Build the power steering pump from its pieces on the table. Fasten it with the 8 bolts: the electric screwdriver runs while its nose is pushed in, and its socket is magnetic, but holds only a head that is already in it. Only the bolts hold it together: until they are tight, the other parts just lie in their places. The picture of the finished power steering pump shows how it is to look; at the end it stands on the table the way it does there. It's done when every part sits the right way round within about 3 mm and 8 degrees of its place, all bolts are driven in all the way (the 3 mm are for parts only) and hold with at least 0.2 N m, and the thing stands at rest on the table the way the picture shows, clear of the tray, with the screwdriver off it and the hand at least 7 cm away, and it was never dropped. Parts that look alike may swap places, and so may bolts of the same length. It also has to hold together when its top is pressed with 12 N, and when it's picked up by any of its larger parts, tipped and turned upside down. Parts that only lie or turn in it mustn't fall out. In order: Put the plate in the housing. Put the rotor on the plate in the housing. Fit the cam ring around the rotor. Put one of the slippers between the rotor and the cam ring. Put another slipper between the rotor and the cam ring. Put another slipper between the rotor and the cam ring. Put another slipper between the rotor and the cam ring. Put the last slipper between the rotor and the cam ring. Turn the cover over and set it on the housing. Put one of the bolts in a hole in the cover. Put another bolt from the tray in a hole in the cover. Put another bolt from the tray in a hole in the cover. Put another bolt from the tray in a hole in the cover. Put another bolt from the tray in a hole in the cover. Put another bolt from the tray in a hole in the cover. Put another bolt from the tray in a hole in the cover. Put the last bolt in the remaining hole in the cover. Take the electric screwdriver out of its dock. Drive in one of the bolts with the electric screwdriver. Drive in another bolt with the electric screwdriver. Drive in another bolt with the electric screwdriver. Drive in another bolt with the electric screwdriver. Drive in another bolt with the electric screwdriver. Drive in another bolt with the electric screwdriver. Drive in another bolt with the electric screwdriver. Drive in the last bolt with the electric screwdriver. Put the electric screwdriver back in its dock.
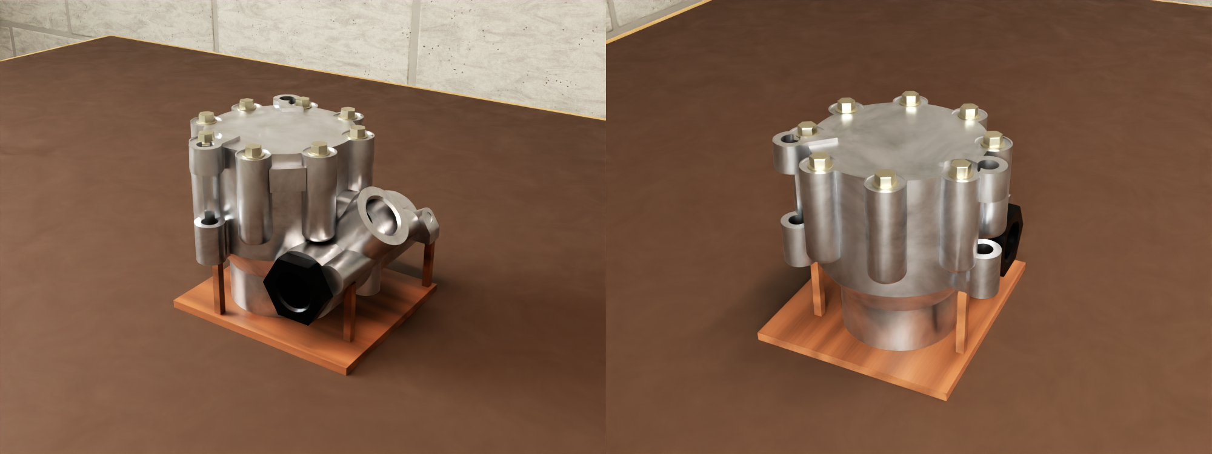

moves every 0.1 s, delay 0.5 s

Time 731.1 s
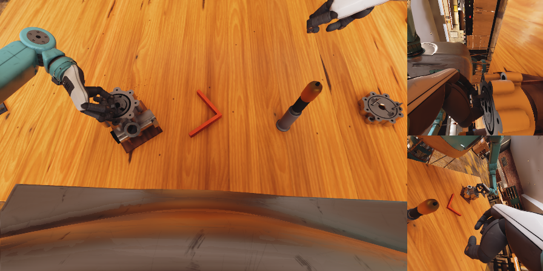C566 R568577351490593536402497481009t517530607i518564608m507544574e623538277 L441617323574567502480520596001t518465606i519444608m506455562e390570282 E503566

hold
hold
hold
hold
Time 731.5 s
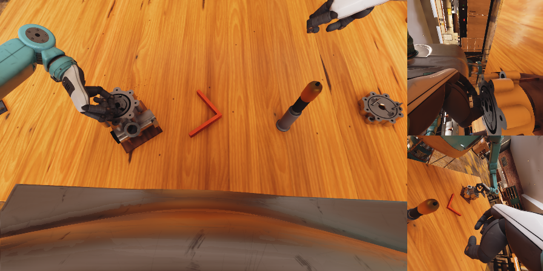C566 R568577351490593536402497481009t517530607i518564608m507544574e623538277 L441617323572569504483512598001t518465606i519444608m506455562e389569281 E503566

hold
hold
hold
hold
